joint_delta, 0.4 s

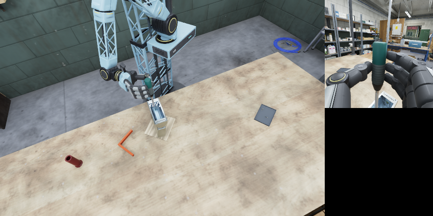R joints 88 36 -2 125 86 96 -71, 334 -493 382, 99 10 5, 10 -100 0, 25, tips 0 -26 175, 30 23 178, 0 23 178, -30 23 178. Torso joints 528. Base. Camera 770 -830 970, -42 39 -82, 78 62 -10

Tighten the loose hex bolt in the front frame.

R460509527478557463514485t500522491i500486495m500487496r500486495 B500500500
